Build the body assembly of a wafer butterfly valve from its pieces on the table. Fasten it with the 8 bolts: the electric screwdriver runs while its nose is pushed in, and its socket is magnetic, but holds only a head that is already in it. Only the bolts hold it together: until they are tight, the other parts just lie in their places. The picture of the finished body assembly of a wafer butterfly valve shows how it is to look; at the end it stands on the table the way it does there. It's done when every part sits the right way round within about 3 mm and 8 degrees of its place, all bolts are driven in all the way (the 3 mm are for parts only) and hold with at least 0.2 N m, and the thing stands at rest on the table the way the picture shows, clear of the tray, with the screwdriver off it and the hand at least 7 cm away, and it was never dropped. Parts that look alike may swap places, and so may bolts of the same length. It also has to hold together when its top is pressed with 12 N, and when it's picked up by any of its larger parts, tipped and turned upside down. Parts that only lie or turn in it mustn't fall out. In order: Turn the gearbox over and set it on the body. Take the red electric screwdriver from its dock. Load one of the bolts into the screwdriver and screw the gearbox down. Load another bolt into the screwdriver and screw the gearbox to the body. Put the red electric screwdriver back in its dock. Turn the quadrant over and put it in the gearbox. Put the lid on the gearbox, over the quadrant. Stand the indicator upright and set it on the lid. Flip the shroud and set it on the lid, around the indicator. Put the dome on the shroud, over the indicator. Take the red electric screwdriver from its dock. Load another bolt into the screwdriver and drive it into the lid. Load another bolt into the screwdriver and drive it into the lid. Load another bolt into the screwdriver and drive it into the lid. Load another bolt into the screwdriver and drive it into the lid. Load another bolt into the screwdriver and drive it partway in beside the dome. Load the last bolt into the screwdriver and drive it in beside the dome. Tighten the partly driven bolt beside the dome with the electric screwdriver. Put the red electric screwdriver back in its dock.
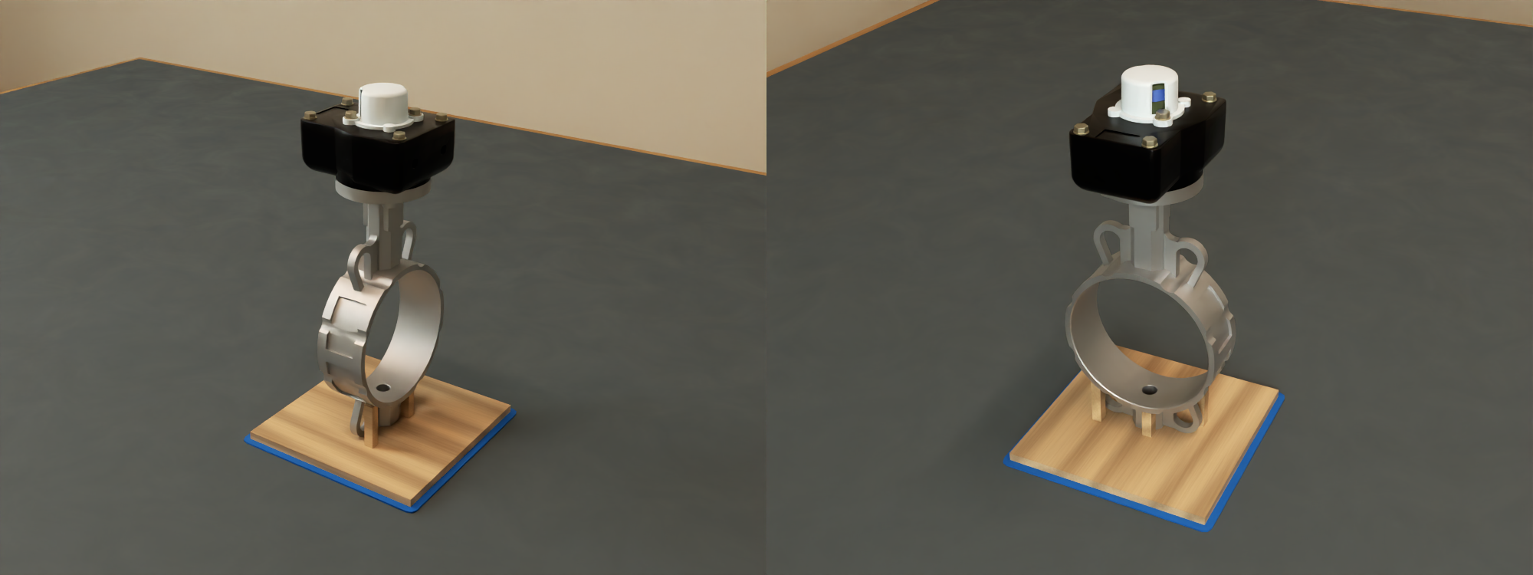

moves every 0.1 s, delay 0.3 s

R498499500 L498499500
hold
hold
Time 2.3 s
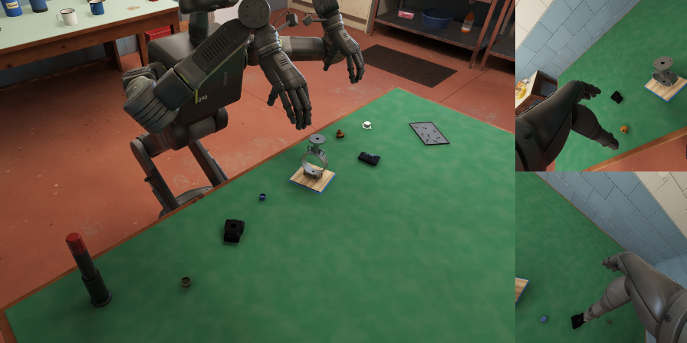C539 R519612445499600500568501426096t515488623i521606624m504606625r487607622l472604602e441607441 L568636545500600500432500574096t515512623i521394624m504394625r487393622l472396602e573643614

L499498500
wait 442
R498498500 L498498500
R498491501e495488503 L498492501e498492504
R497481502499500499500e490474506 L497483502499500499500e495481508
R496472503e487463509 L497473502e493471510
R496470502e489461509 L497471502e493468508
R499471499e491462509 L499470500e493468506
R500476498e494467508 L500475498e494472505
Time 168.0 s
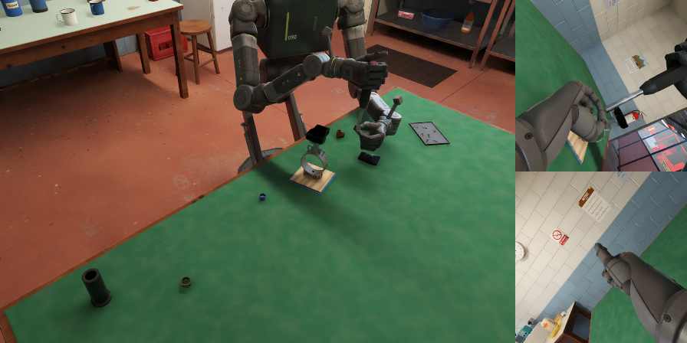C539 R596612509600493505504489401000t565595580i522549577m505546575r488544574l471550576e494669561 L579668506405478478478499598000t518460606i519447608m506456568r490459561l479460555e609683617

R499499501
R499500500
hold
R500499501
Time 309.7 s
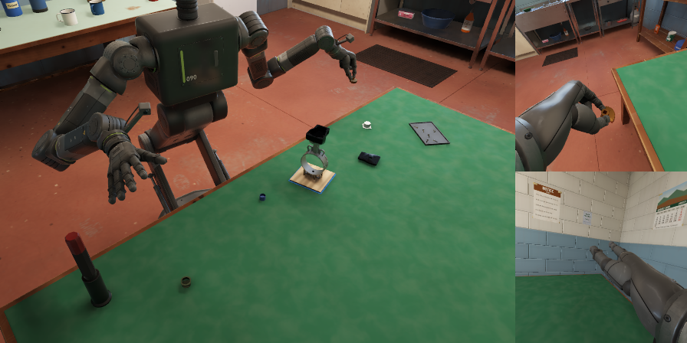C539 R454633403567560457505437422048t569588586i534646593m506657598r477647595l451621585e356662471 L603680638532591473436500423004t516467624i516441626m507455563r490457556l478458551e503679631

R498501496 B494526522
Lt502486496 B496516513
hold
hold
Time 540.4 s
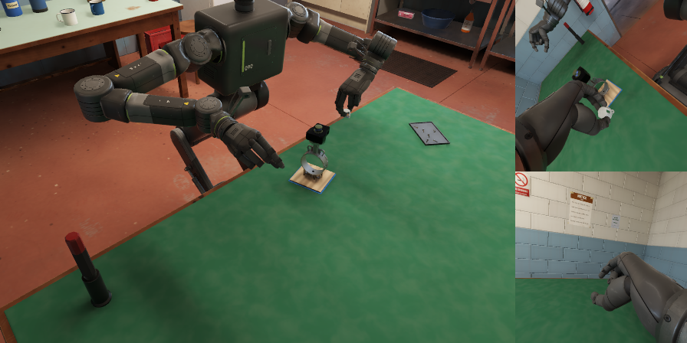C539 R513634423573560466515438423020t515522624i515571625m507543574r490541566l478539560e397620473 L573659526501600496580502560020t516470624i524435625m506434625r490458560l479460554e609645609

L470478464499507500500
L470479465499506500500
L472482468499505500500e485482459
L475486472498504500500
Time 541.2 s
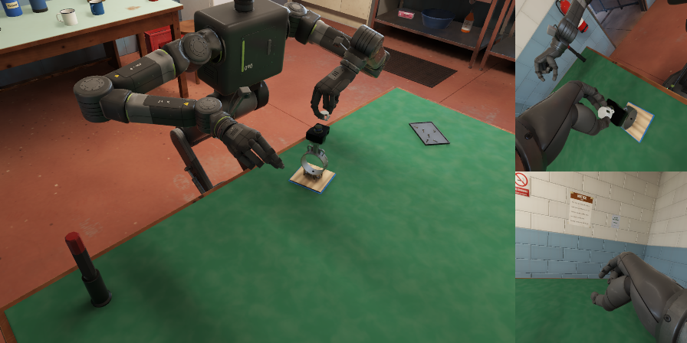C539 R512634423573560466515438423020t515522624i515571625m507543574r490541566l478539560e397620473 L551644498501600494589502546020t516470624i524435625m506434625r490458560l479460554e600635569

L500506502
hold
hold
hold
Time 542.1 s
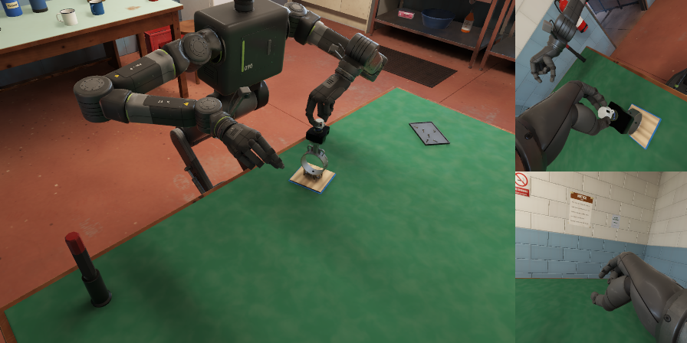C539 R513634423573560466515438423020t515522624i515571625m507543574r490541566l478539560e397620473 L547648493501600493589503545020t516470624i524435625m506434625r490458560l479460554e598637566

hold
hold
Lt499495499
hold
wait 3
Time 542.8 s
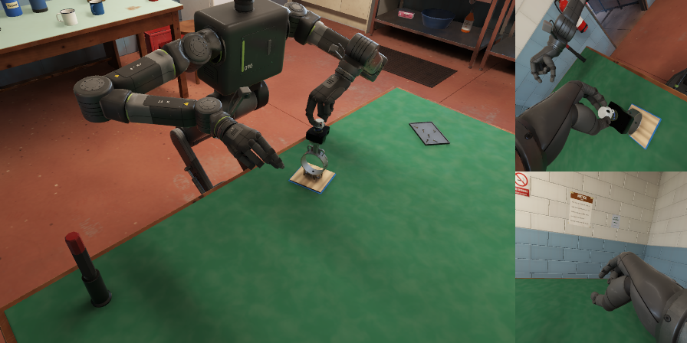C539 R513634423573560466515438423020t515522624i515571625m507543574r490541566l478539560e397620473 L547648493500600493589503545020t517469624i524435625m506434625r490458560l479460554e598637566

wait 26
L500500502501501500500
L501501503502502500500
L501502503503503500500
L501502503504503500500
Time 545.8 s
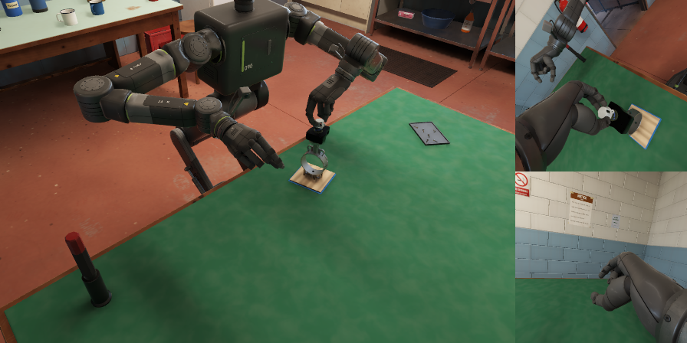C539 R513634423573560466515438423020t515522624i515571625m507543574r490541566l478539560e397620473 L547648493500600493589503545020t516469624i524435625m506434625r490458560l479460554e598637566

L500501503503502500500
L500500502
hold
hold
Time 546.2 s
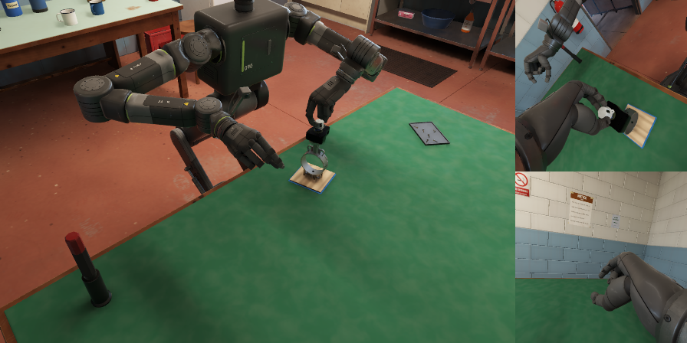C539 R513634423573560466515438423020t515522624i515571625m507543574r490541566l478539560e397620473 L547649494500600498591501542020t516469624i524435625m506434625r490458560l479460554e597636565

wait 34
L499499502500499500500
hold
hold
hold
hold
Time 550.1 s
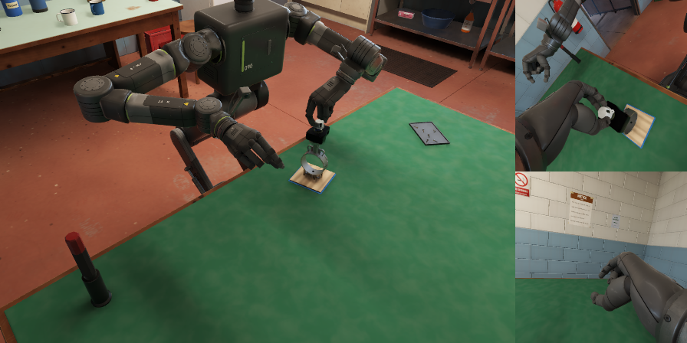C539 R513634423573560466515438423020t515522624i515571625m507543574r490541566l478539560e397620473 L547649494500600498591501542020t516469624i524435625m506434625r490458560l479460554e597636565

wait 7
L500500501
L500501501
L500501501
L500501501
L500501501
L500501502
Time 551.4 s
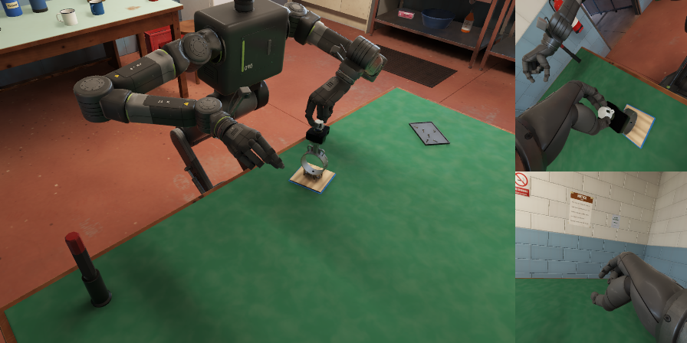C539 R513634423573560466515438423020t515522624i515571625m507543574r490541566l478539560e397620473 L547649494500600498591500542020t516469624i524435625m506434625r490458560l479460554e597637565

hold
L501500502
hold
L500499501
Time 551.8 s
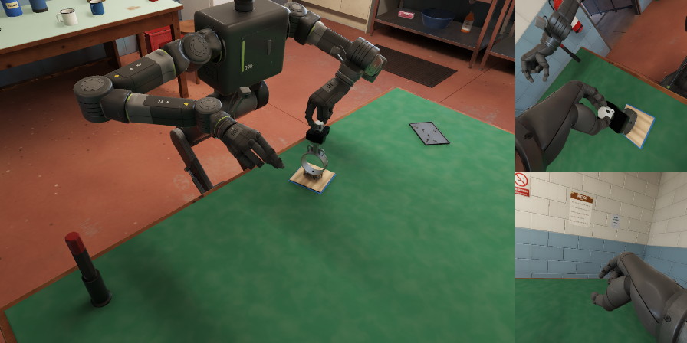C539 R513634423573560466515438423020t515522624i515571625m507543574r490541566l478539560e397620473 L547650494500600498591500542020t516469624i524435625m506434625r490458560l479460554e597637565

hold
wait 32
L500502501
L500505501
L501505502
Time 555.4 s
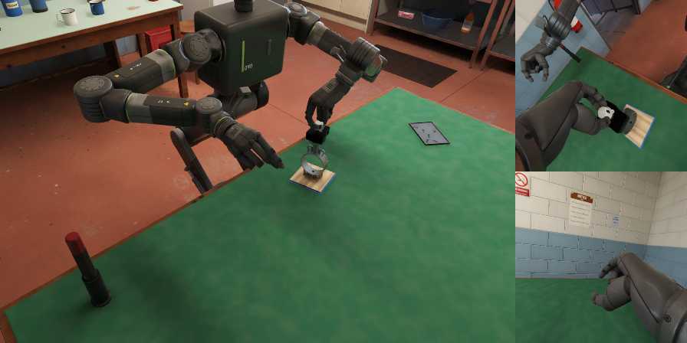C539 R513634423573560466515438423020t515522624i515571625m507543574r490541566l478539560e397620473 L547650494500600498591500542020t516469624i524435625m506434625r490458560l479460554e597637565

L501504502
L500502501
L499502501
hold
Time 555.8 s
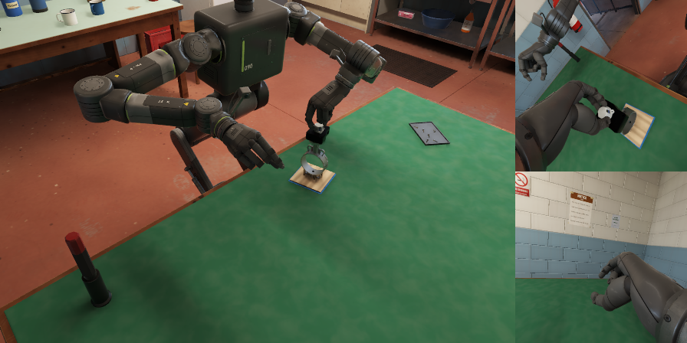C539 R513634423573560466515438423020t515522624i515571625m507543574r490541566l478539560e397620473 L547652494500600498591500542020t516469624i524435625m506434625r490458560l479460554e597638565

hold
hold
hold
hold
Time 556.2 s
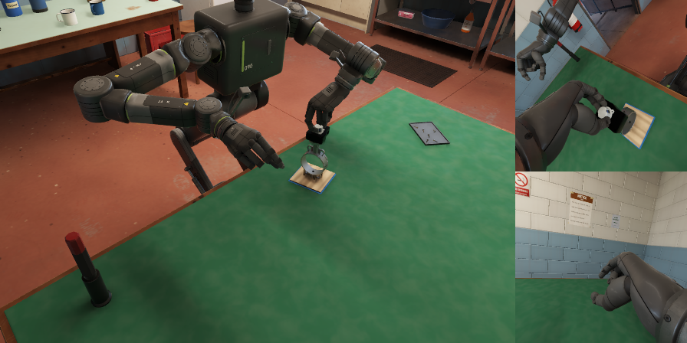C539 R513634423573560466515438423020t515522624i515571625m507543574r490541566l478539560e397620473 L547653494500600498591500542020t516469624i524435625m506434625r490458560l479460554e597639566

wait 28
Lt500497499m500502500
Lt500499500i500501500m500501500
Lt500501500i500499500m500499500
Lt500501500i500498500m500499500
Lt500502500m500498500
Li500498500
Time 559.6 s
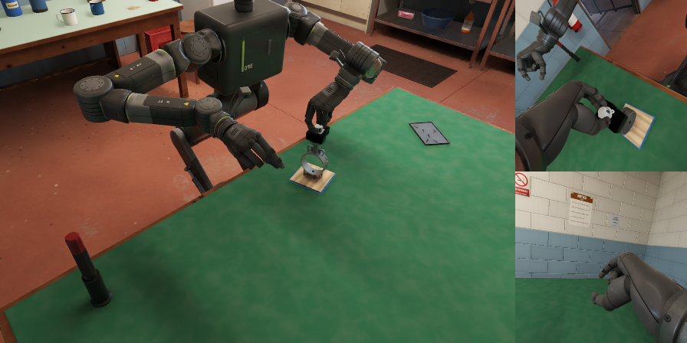C539 R513634423573560466515438423020t515522624i515571625m507543574r490541566l478539560e397620473 L547653494500600498591500542021t516470625i524435625m506434625r490458560l479460554e597639566

Lt500504500i500498500m500497500r500501502l500501502
Lt499507500i500495500m500495500r500501504l500501504
Lm500496500r500501505l500501504
Lr500501504
Ll500500502
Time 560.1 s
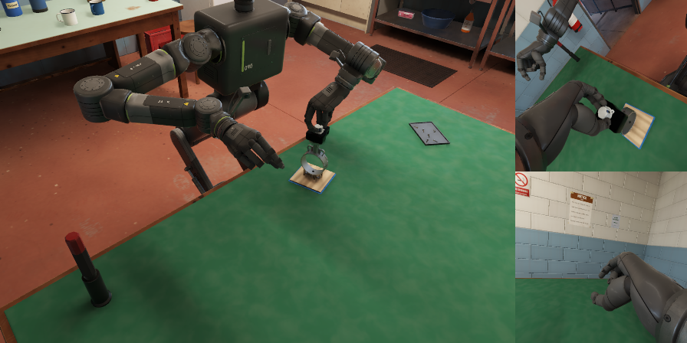C539 R513634423573560466515438423020t515522624i515571625m507543574r490541566l478539560e397620473 L547653494500600498591500542025t516472625i524433625m506432625r490458559l479460554e597639566

hold
L501497502r500500501
L501492502
L500485502
L499478501
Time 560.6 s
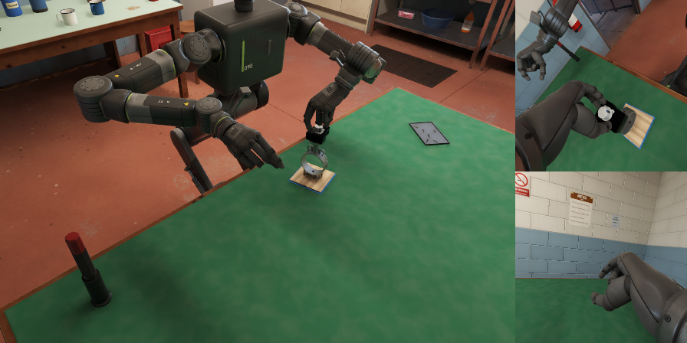C539 R513634423573560466515438423020t515522624i515571625m507543574r490541566l478539560e397620473 L547653494500600498591500542036t515478625i524428625m506428625r490460565l479461559e597639566

L500475501
L500476501
L500481502
L500488502
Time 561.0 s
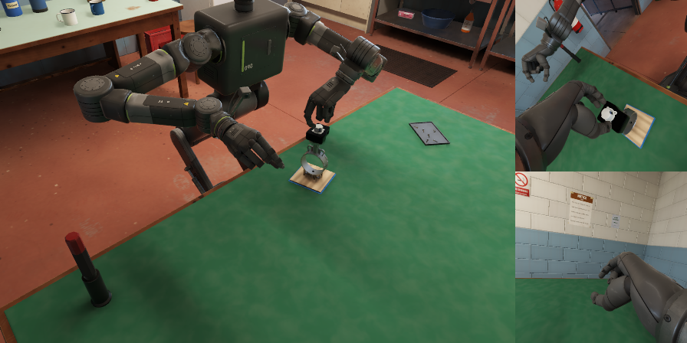C539 R513634423573560466515438423020t515522624i515571625m507543574r490541566l478539560e397620473 L547649494500600498591501542036t515479625i524428625m506428625r490460566l479461560e597636564

hold
hold
hold
hold
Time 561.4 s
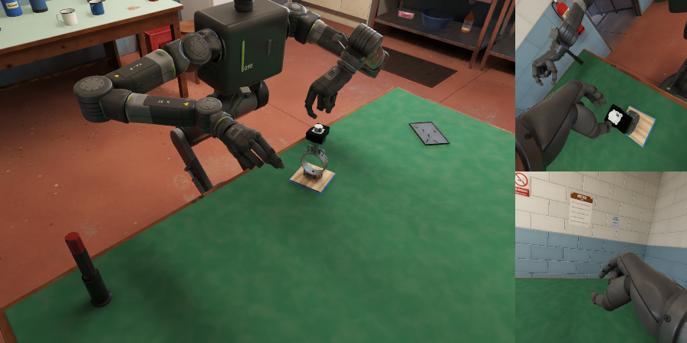C539 R512634423573560466515438423020t515522624i515571625m507543574r490541566l478539560e397620473 L547641494500600498591500542036t515479625i524428625m506428625r490460566l479461560e597632563

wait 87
Rt500500501
Rt508503501i500509501m500500504
Rt532518497i503529499m498506526r500498513l501499503
Rt549538483i508557485m497544551r497515542l498503523
Rt543556467i515560472m496596533r492563552l487534544
Rt524547467i512543472m497603499r488603518l475577526
Rt505532476i511520481m504567477r490588489l476577502
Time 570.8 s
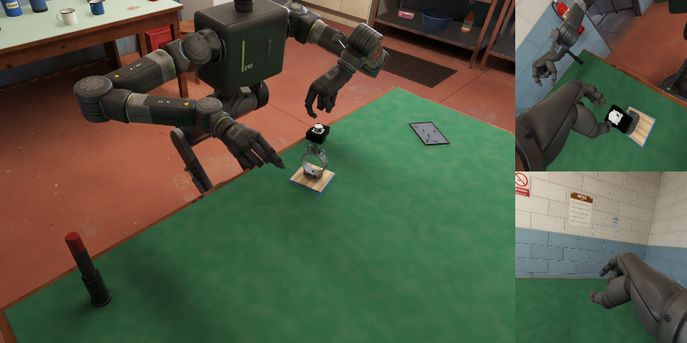C539 R513634423573560466515438423021t520524625i515576626m507543576r490540566l478539560e397620473 L547641494500600498591500542036t515479625i524428625m506428625r490460566l479461560e597632563

Rt499512490i506508490m504525481r495547476l481548482
Rt497505497m504509490r498516484l494515486
Rt498502499m502505494l497507492
hold
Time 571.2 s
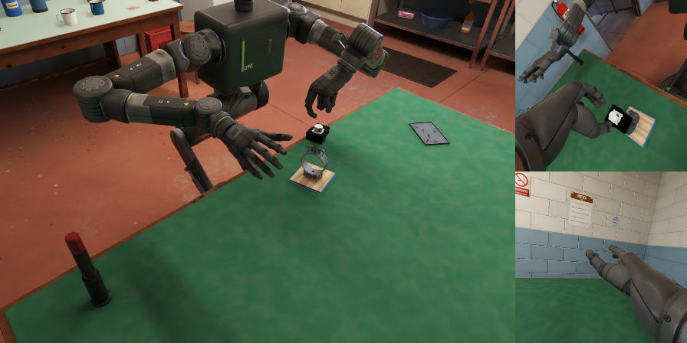C539 R513634423573560466515438423048t571579593i529642599m502642613r480619617l463592605e397620473 L547641494500600498591500542036t515479625i524428625m506428625r490460566l479461560e597632563

hold
hold
hold
hold
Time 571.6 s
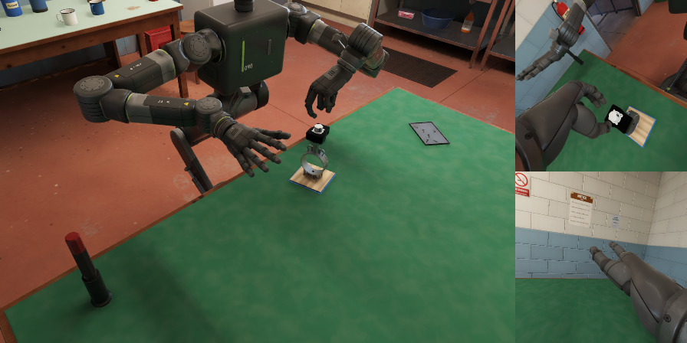C539 R513634423573560466515438423048t568587587i534646593m506655601r477647595l451623583e397620473 L547641494500600498591500542036t515479625i524428625m506428625r490460566l479461560e597632563

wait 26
R499498502 L500498501
R492498504500501500500 L501491502
R482498507501502500500 L502481503500499500500
R469498511502503500500 L511476508498495502500
R460497514502503500500e475452531 L522476513496491505500
R453498515503504500500 L533483519494487507500
R450498514504504499500 L538489521492485509500
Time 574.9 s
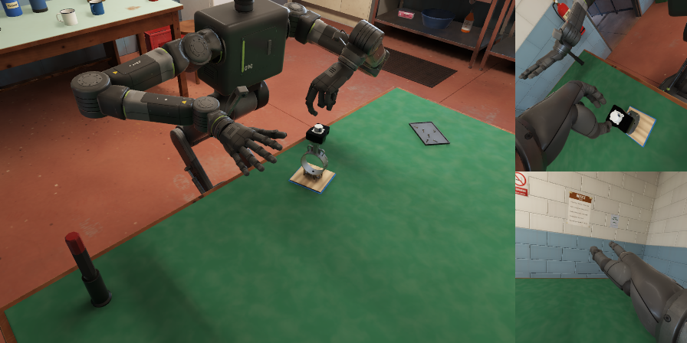C539 R509634424572560465514438423048t568588587i534646593m506655601r477647595l451624582e394615475 L548637494500600498590501543036t515479625i524428625m506428625r490460566l479461560e597630562

R447500511506504499500 L540496521492482510500
R446499508507504498500e476481555 L538498520492481510500
R444499504508504497500e475501558 L536500519492480510500
R445499502508503496500e476516557 L535501518492480511500e509518550
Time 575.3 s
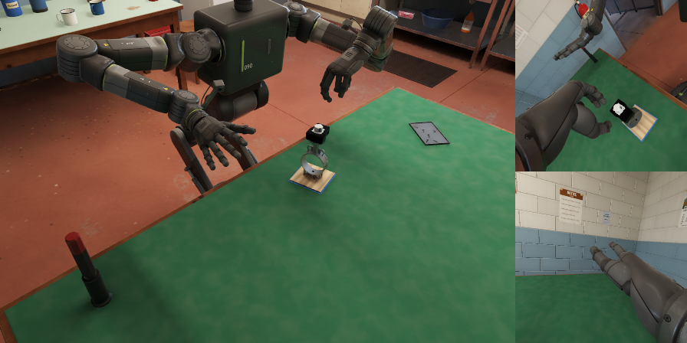C539 R491634429571561464509441420048t568588587i534646593m506655601r477647595l451624582e384596490 L559630500492599490582512557036t515479625i524428625m506428625r490460566l479461560e604632574

R446500498509502495500e481522551 L534502517493479512500
R447499494509502493500 L535502517493479512500
R448499491509501492500 L533503517493478512500
R449500489509501491500 L532502517492478511500
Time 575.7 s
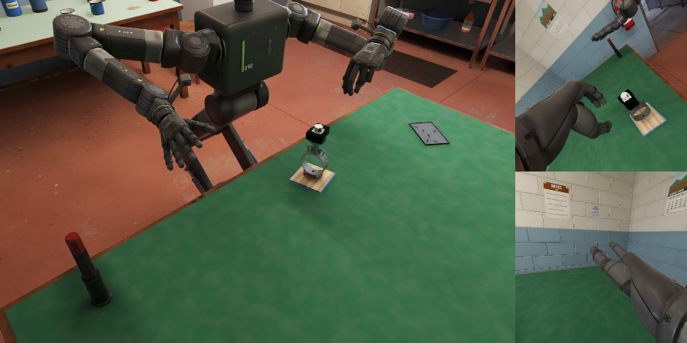C539 R469634431571561466503450414048t568588587i534646593m506655601r477647595l451624582e374594513 L573630507483595475560530574036t515479625i524428625m506428625r490460566l479461560e609640594

R450500487509500489500 L531502517492477511500
R452500485508500488500 L530502516493477511500
R452500484506501488500e498515503 L530503515493477512500
R453501484505502487500 L530503515493477511500
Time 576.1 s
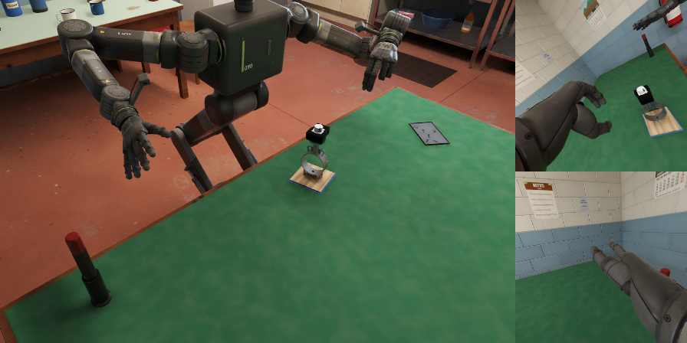C539 R450633428576558472497460409048t568588587i534646593m506655601r477647595l451624582e370603527 L584631513478589461533544583036t515479625i524428625m506428625r490460566l479461560e608646614

R453502483504502486500 L531503516493476511500
R454504483503503485500 L530502516493477510500
R455505481502504485500 L530502515493477509500
R457506479501505485500e502526487 L530502515493476508500
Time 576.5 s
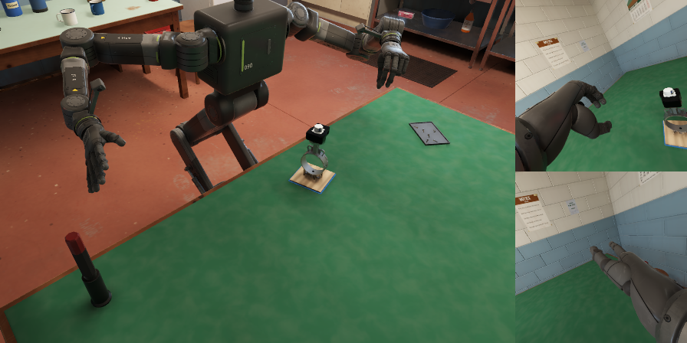C539 R427633421586545477489472405048t568588587i534646593m506655601r477647595l451624582e369610530 L598631520481580443493557582036t515479625i524428625m506428625r490460566l479461560e604648633

R460509475500506485500 L530503515494476508500
R463512472499507486500 L531503515494477507500
R469517469498509487500 L532504515494477506500
R476520466497510487500 L533503515494477505500
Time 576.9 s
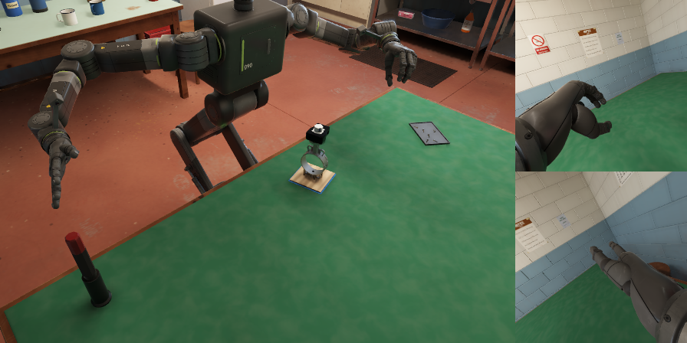C539 R411634415592529474481477405048t568588587i534646593m506655601r477647595l451624582e369619526 L608631525490572432465562570036t515479625i524428625m506428625r490460566l479461560e598648645

R484524463497511488500e515536470 L533503515494478505500
R491526461497511489500 L531503514495481504500
R500525464498511491500 L527503513496485502500
R508522467498510493500 L524501512497487501500
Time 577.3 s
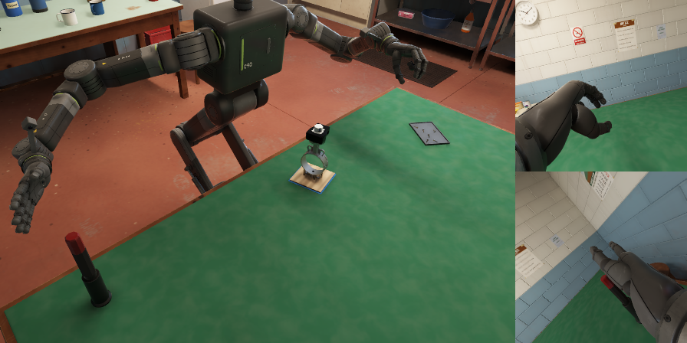C539 R396639403593509465467481408048t568588587i534646593m506655601r477647595l451624582e373630515 L621632531507565425439563549036t515479625i524428625m506428625r490460566l479461560e591659646

R517516476499507496500 L519502510498490501500
R523508485500504498500 L514501506499494501500
R523502493500502499500 L509501503500497500500
R519500497 L505501502500498500500
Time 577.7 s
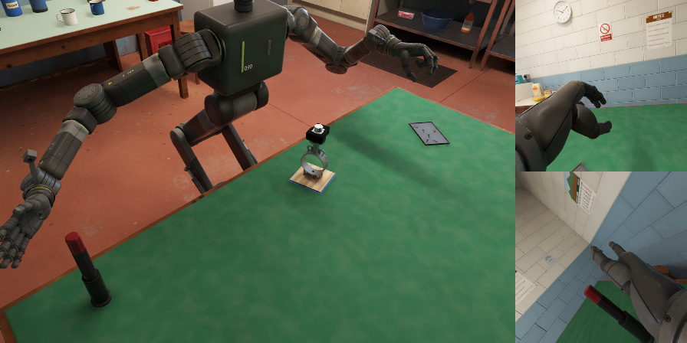C539 R393650385586492450450484415048t568588587i534646593m506655601r477647595l451624582e381643504 L634633538525560424427563526036t515479625i524428625m506428625r490460566l479461560e587668641

R512499499
hold
hold
hold
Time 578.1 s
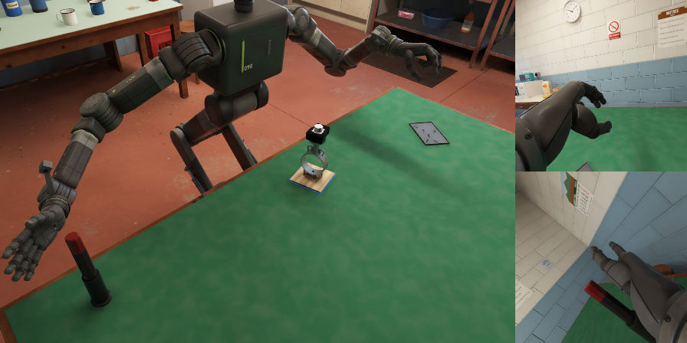C539 R401652381584490447446484417048t568588587i534646593m506655601r477647595l451624582e384648502 L638633540529560425425563521036t515479625i524428625m506428625r490460566l479461560e586669640

L501500500
hold
hold
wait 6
R508499500
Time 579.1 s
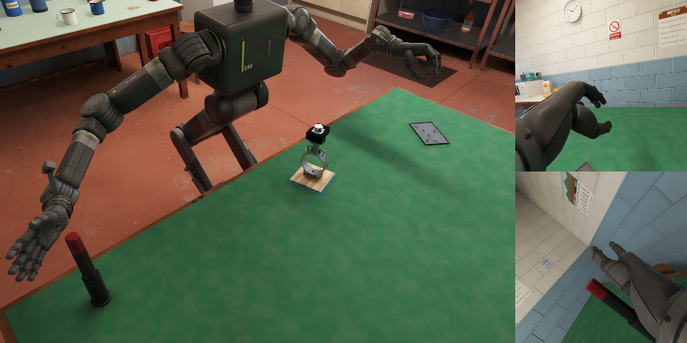C539 R402652381584490447446484417048t568588587i534646593m506655601r477647595l451624582e384649502 L637633540529559425425563520036t515479625i524428625m506428625r490460566l479461560e586669640

R516499499
R522499498
R524498497
R525498497501500501500
R525498497
R521499498
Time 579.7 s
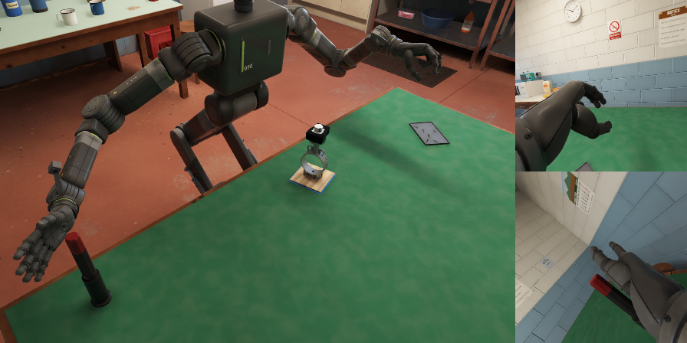C539 R407652381584490447446484417048t568588587i534646593m506655601r477647595l451624582e385651502 L637633540529559425425563520036t515479625i524428625m506428625r490460566l479461560e586669640

R516499499
R509499500
hold
hold
